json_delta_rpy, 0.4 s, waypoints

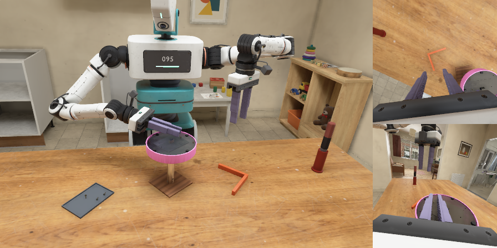R 421 8 210, 42 89 -19, 91 -42 2, 15. L 440 230 268, 0 0 -100, 59 -81 0, 52. Base. Camera 1258 -123 655, -88 17 -44, 17 98 4

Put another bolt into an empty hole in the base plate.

{"right": {"position": {"x": 33.7, "y": -88.7, "z": 26.3}, "rotation": {"roll": -15.4, "pitch": 10.4, "yaw": -2.8}, "grip": 0.17}, "left": {"rotation": {"roll": 0.0, "pitch": 0.1, "yaw": 0.0}}}
